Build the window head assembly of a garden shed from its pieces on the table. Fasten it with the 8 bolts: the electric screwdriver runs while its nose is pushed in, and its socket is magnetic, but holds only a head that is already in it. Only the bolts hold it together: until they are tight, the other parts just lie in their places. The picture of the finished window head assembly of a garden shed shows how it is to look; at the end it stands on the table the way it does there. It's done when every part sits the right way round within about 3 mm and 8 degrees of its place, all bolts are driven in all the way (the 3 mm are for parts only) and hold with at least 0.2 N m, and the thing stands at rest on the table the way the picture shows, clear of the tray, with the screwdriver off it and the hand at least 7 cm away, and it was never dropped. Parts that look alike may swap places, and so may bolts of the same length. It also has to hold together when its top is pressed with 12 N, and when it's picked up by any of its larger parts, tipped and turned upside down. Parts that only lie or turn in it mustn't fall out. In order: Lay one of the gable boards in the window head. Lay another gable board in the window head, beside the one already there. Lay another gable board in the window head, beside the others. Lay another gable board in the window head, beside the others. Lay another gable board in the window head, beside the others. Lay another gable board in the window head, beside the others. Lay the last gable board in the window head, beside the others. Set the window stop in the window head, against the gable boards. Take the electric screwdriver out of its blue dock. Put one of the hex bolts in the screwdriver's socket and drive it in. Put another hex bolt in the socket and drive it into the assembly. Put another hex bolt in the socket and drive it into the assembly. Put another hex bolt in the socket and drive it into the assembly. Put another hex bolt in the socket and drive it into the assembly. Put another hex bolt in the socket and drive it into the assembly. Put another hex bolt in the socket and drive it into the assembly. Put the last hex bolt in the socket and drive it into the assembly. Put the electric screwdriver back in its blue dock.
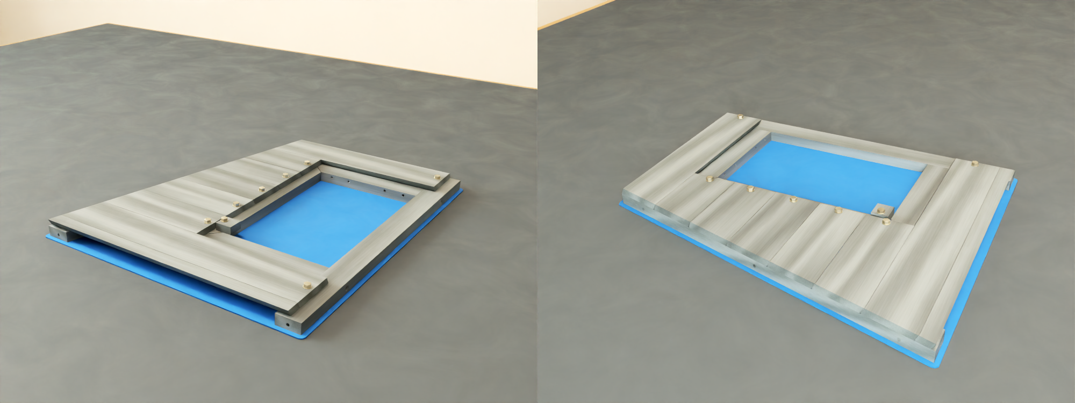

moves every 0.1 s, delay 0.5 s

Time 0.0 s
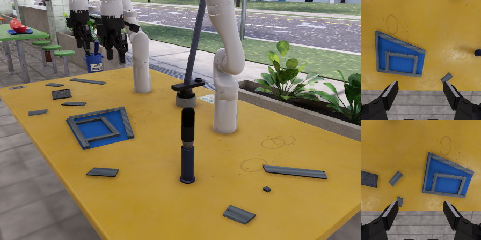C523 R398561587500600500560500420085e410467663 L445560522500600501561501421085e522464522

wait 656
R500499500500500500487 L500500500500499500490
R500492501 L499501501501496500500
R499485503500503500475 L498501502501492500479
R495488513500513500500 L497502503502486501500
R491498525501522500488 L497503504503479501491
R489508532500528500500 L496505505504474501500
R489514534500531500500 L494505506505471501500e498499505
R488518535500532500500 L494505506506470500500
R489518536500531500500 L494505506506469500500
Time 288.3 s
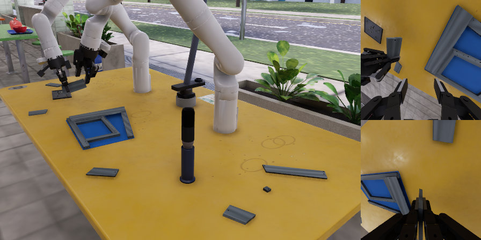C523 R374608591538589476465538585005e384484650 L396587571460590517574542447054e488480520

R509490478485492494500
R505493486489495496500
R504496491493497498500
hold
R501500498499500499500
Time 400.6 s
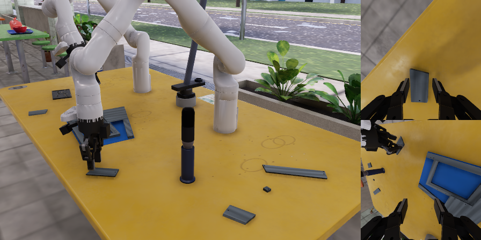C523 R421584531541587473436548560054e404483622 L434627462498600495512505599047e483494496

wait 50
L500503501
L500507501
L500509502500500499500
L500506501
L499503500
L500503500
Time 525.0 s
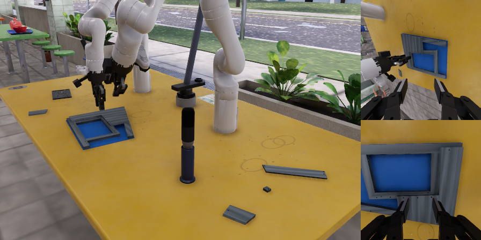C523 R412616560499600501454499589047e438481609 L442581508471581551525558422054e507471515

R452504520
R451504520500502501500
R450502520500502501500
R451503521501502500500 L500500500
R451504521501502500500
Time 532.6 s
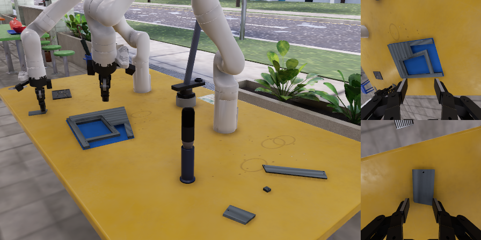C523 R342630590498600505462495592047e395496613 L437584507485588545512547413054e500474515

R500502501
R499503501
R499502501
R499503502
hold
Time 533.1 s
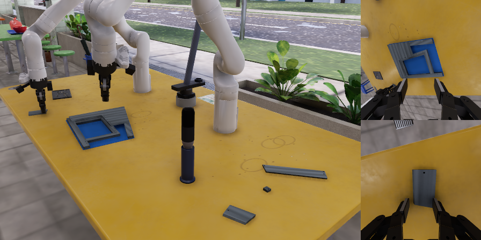C523 R342631590497600505462495592047e394497612 L437584507485588545512547413054e500474515

R500502500
hold
hold
hold
hold
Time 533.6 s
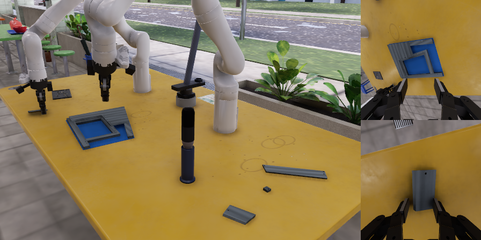C523 R342632591497600505462494592048e394497613 L437584507485588545512547413054e500474515

hold
hold
hold
hold
hold
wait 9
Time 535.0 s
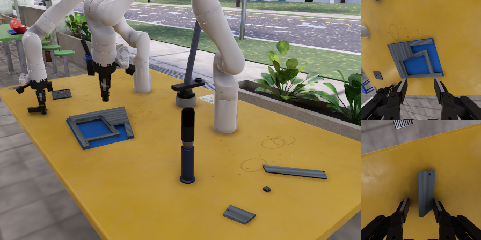C523 R342633591497600505462494592048e394498613 L437584507485588545512547413054e500474515

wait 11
R500501500500500500489
hold
hold
hold
hold
hold
R500503501499500500500
R500503502497500499500
R500503502496500498500
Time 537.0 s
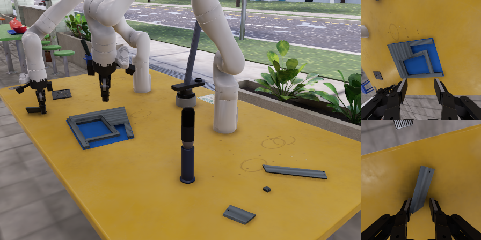C523 R342632590497600505462495592037e394497613 L437584507485588545512547413054e500474515

hold
hold
R500502501500500500500
R500502502500500500490 L500500500
R500502501500500500463
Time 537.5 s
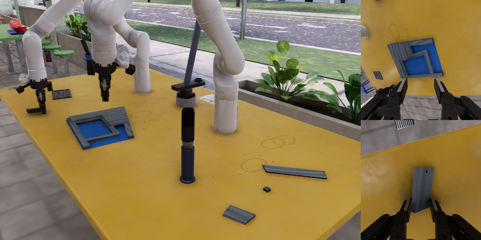C523 R342633591498600501462498592037e391497616 L437584507485588545512547413054e500474515

hold
R502503499
hold
hold
hold
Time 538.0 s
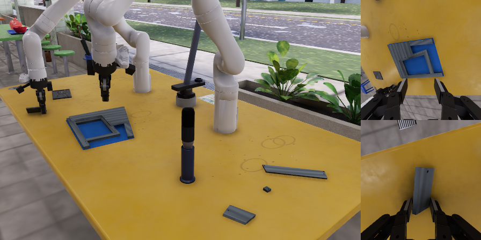C523 R342632591499600500461500592031e391496617 L437584507485588545512547413054e500474515

hold
hold
hold
hold
hold
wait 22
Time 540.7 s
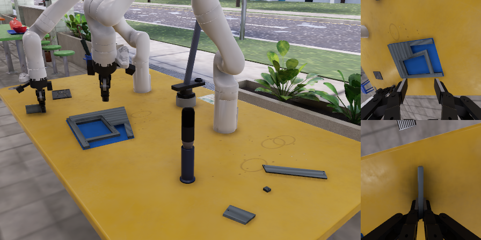C523 R341632591499600500461500592005e391496617 L437584507485588545512547413054e500474515

hold
R502498500
R502491499
R503479496499504500500
R507468491497510500500e519483504
R515471484495518499500
R524481478493526497500
R528489475492532496500
R529490472491533495500
R529490472491532494500
R529492473491532493500
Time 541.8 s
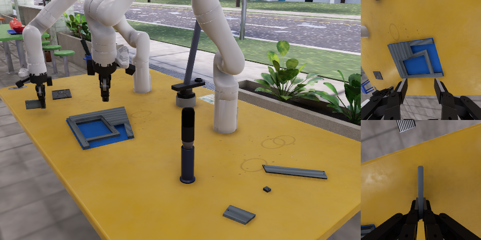C523 R344623588499600496471503596005e398490618 L437584507485588545512547413054e500474515

R529491473491532491500
R529492473492531490500
R529491473492531489500
R530491473492531488500
R529491473492531488500
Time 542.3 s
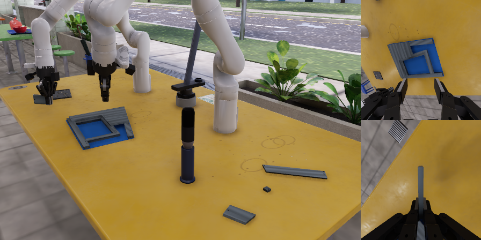C523 R359616574501598481529518594005e409484618 L437584507485588545512547413054e500474515

R529491473492530487500
R529492473492529485500
R528491473492529484500
R528491473493528483500
R529491473493528482500
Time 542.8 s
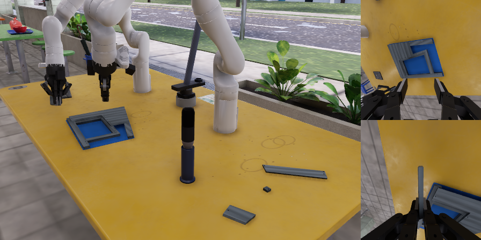C523 R374612559504593464580519557005e417480618 L437584507485588545512547413054e500474515

R528491473493528482500
R528491472493527481500
R529492473493525480500
R527491473493524479500
R527491475493523479500
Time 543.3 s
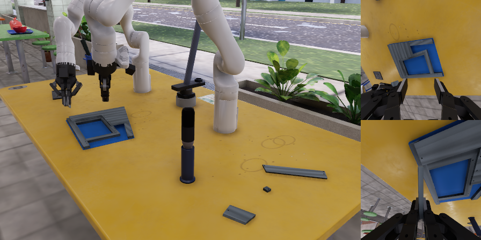C523 R389607544506586449600496505005e423478618 L437584507485588545512547413054e500474515

R526491476494522479500
R526491476494521479500e509502493
R527492475494521478500e518505487
R526492475494521477500e524506484
R524491476494519477500
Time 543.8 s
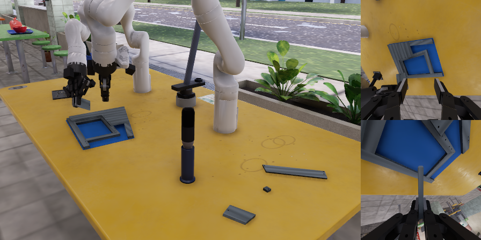C523 R404603530508576436582459461005e426478617 L437584507485588545512547413054e500474515

R521491478495516480500
R518494483496512484500
R514496488497509488500
R508497492497506491500
R506498495498503495500
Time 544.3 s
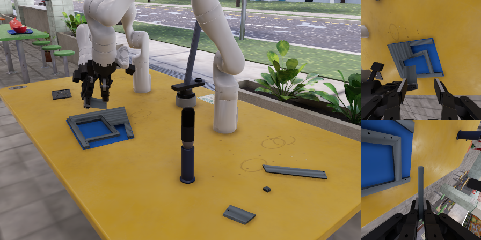C523 R418598517509565425538428442005e433480612 L437584507485588545512547413054e500474515

R503499498499501498500
R501500500
R499500500500500500500
R499500500
hold
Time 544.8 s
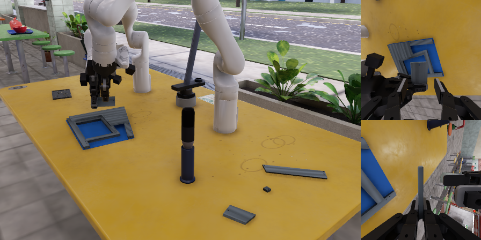C523 R425596509510558419508418443005e435481610 L437584507485588545512547413054e500474515

hold
hold
hold
hold
hold
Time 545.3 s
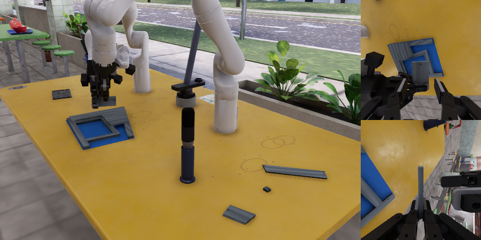C523 R426596509510557419507418443005e435482609 L437584507485588545512547413054e500474515

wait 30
L500502501
L500507504
L500512507500500499500
L500516510
L500514509500499499500
L500510506
L500504502
L500503501
L500502501
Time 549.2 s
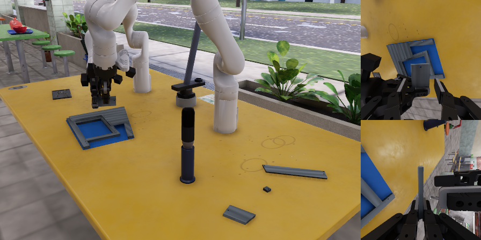C523 R426596509510557419507418443005e435482609 L437588509486588545513547413054e499475515

L500502502
L500502502
hold
L501501501
L501501500500500500496
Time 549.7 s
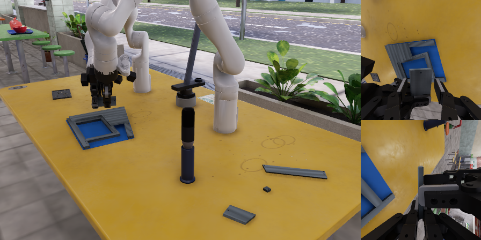C523 R426596509510557419507418443005e435482609 L437592511486588545514547413054e498475515

L500500500
hold
L500500500500500500507
L500500500500500500496
hold
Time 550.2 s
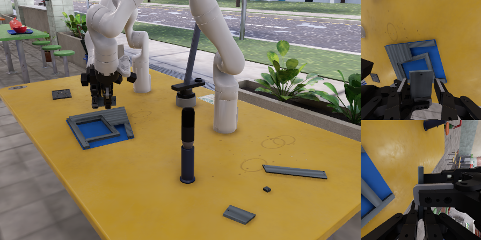C523 R426596509510557419507418443005e435482609 L437593512486588545514547413054e498475515

hold
L500500500500500500506
hold
hold
L500500500500500500491
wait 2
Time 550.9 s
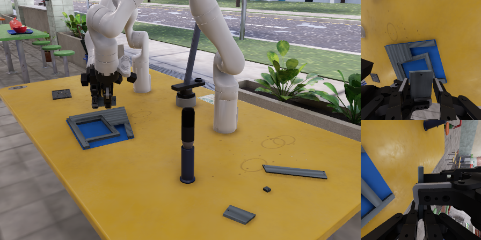C523 R426596509510557419507418443005e435482609 L437593512486588545514547413048e498475515

hold
L500500500500500500493
L500500500500500500504
hold
hold
hold
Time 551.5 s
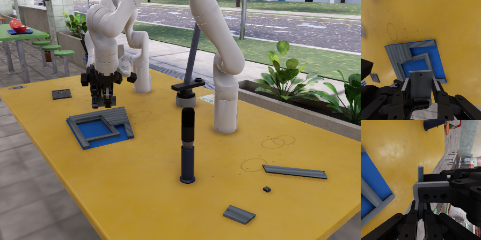C523 R426596509510557419507418443005e435482610 L437593512486588545514547413044e498475515

hold
hold
hold
hold
hold
hold
hold
hold
hold
hold
hold
hold
hold
hold
hold
hold
hold
hold
hold
hold
hold
hold
hold
hold
hold
hold
hold
hold
hold
hold
hold
hold
hold
hold
hold
R500500500500500500514
R500500500500500500504
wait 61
R500500500500500500510
hold
hold
hold
hold
hold
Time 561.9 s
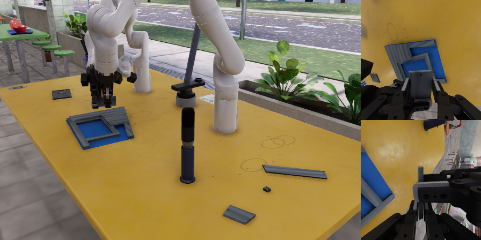C523 R426596509510557419507418443010e435482610 L437593512486588545514547413044e498475515

R500499501
R500497504
R499494508
R498490513
R496487519
R490482526e498483526
R481479527500500500512 L500500500499501500500
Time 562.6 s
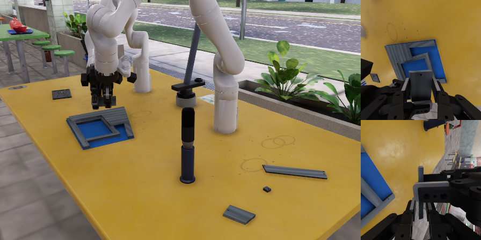C523 R426595510510557419507418443020e435481610 L437593512486588545514547413044e497475515

R469482520 L500501502499504501500
R461488513501500499522 L499502504498508503500
R455493510 L500505505496513506500
R457494514500500500510 L500508508495519508500
R465497524 L500510510494524510500
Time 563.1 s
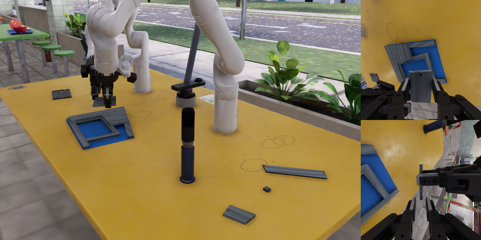C523 R422588519510557418507418443020e435476618 L437593512486588545514547413044e497475515

R475496532 L500511512493528511500
R485497533 L501511512492529511500
R492498529 L501511512492530511500
R495499523 L500511512493530511500
R496498517 L500511512493530510500
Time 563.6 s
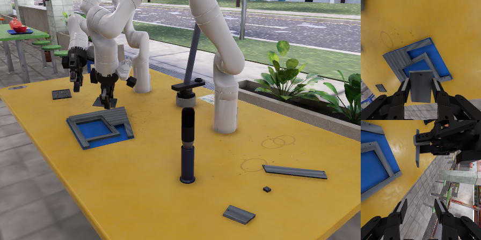C523 R400583530509557419507418443054e423472629 L437596515488590542482540410044e498475516

R497500511 L501511512493530510500
R498499506 L501511513494531510500
R499500503 L501511512494531509500
L501512512494531508500
L500511512494531509500
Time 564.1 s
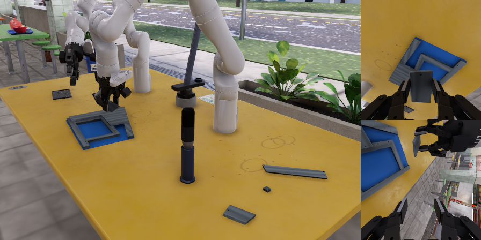C523 R395581544509557419507418443054e421469636 L437602522491593536430520432044e497475516

L500511513494532508500
L500511513494532507500
L501512513495532507500
L501511512495531507500
L500510512496531506500
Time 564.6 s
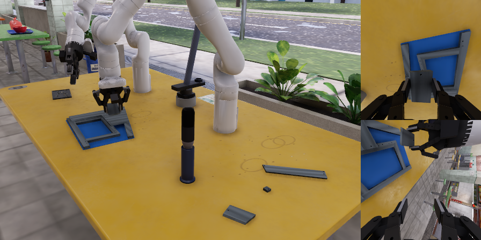C523 R395581546510557419507418443054e421469637 L438608528494595530402500482044e496476516

L500511513496532506500e492506498
L501512512496532505500
L501511512496530505500
L500511511496527504500
L500516508497522503500
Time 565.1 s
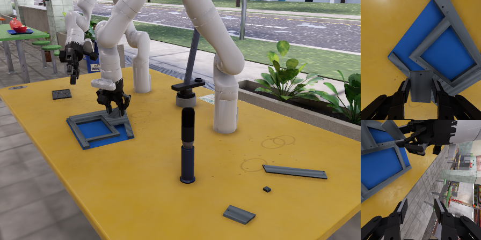C523 R395581546510557419507418443054e421469637 L438614535498597523409488541044e492478517

L500518505498515502500
L501517503500508501500
L500512501
L500506500
hold
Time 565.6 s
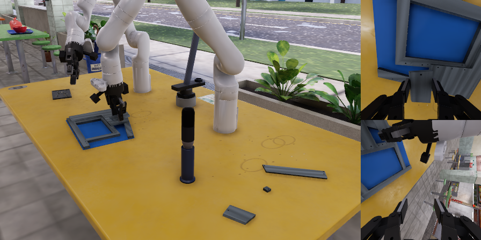C523 R395581546510557419507418443054e421469637 L438621541500599516444487582044e486482517

hold
hold
hold
hold
hold
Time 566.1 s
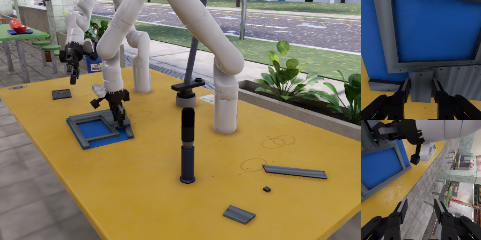C523 R395581546510557419507418443054e421469637 L438627542501599516450486585044e483485516

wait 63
L500502500501500501500
L499503500503501502500
L499503500503501502500
L499501500502500502500
L500501500
L500501500501500501500
L500501501501501501500
L500501500
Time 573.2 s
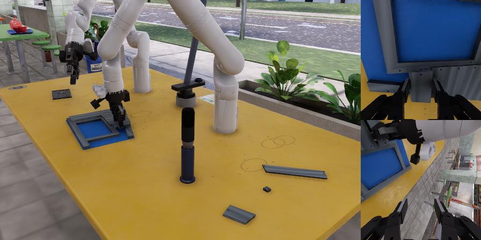C523 R395581546510557419507418443054e421469637 L438628542499598519451483585044e483486514

L500501500501500501500
L500502499
L500502500501500500500
L499502500
L499502500
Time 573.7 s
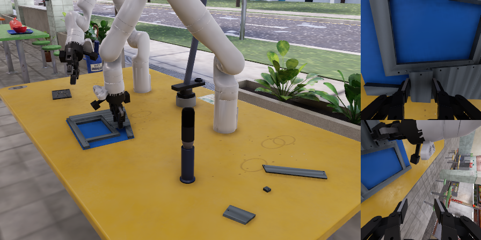C523 R395581546510557419507418443054e421469637 L438628542497598521452481585044e483486512

L500502500
L500501501
L500501501500500500515
L500501501500500500503
L500501500500500500507
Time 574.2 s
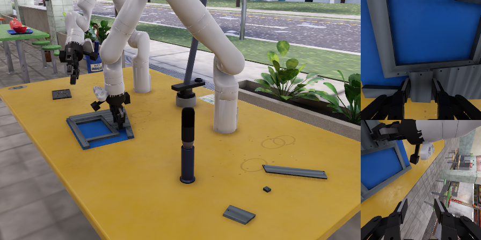C523 R395581546510557419507418443054e421469637 L438629542497598522452479585044e483487510

hold
hold
L501500500499500500500
L500498500498500500500
L500498500497500499500
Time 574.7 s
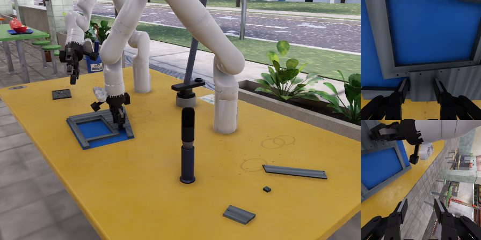C523 R395581546510557419507418443054e421469637 L438630542496597522452479585057e483487510

L500498500496500499500
L501498501494500499500
L500497500491500499500
L501496500489500499500
L501495499488500499500
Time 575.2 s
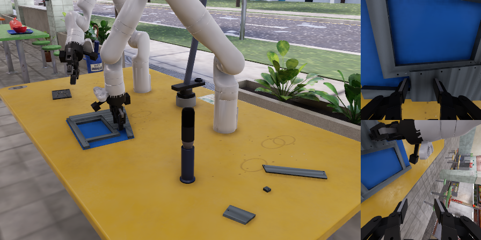C523 R395581546510557419507418443054e421469637 L438629542496598520452481585051e483486513

L504497496491500499500
L505500491495500499500
L505504490497499499500
L503506495
L501505499
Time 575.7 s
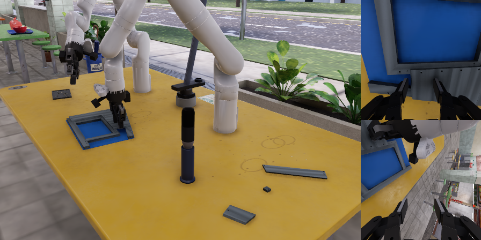C523 R395581546510557419507418443054e421469637 L438628542498600506451494587051e482483528

hold
L500499500500500500500
L500494501
L499487501
L498483502
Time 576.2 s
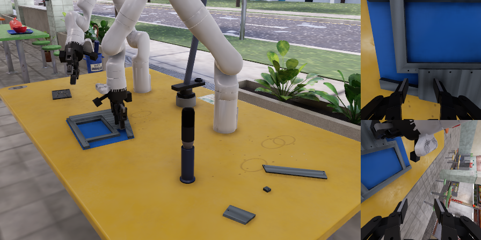C523 R395581546510557419507418443054e421469637 L440628539499600499450500587051e482482531

L499485501
L500490501
L500495500
hold
hold
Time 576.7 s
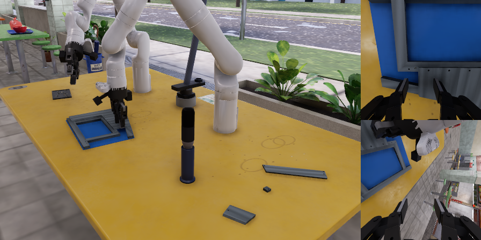C523 R395581546510557419507418443054e421469637 L440625539499600499451500587051e485480531

L500500500
hold
hold
hold
hold
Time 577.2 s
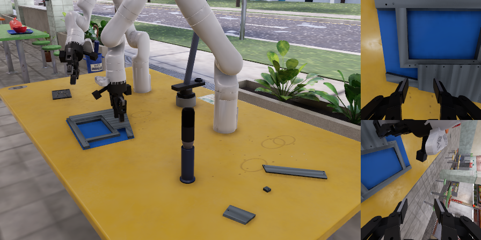C523 R395581546510557419507418443054e421469637 L440621539499600499451500587051e487479532

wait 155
R501500500500499501500 L500498500500500500496
R502500499500497503500 L500491499
R503500497500495506500 L500483495500499500500
R505501495501491511500 L501482482500495500500
R507501493501487516500 L503487467500490500500
R509500491501483521500 L505494455501486500500
R510501491501480524500 L505499450501485500500e507501473
R511501490501478524500 L506502447501485499500
R511501489501478524500 L507503447501485499500
R512502489501477524500e511500493 L506502447500484500500
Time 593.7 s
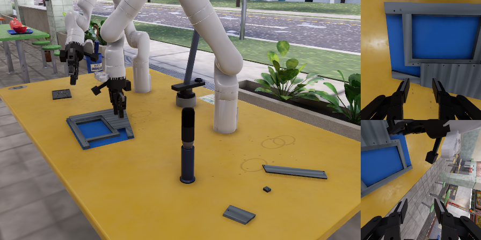C523 R397582544511559420523420444054e422469637 L440615534499600499446500584047e492475529

R512502489500477524500 L505502447500484500500
R510502489500477523500 L506502447500484499500
R511501489500476523500 L506502446500484500500
R511501490500476522500 L505501447500484500500
R510501490500475522500 L505501447500485500500
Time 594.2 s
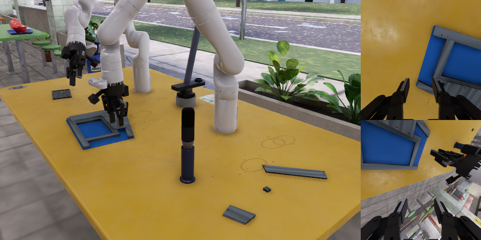C523 R402582539513566426573443462054e427469634 L443615507500600500425500566047e495477515

R511501489500475521500 L506501447500485500500
R512501489500475521500 L508502447500484499500
R512502489500474520500 L510502448500483499500
R511501489499473520500 L514502451501483500500
R511501490499473519500 L522503453500483500500
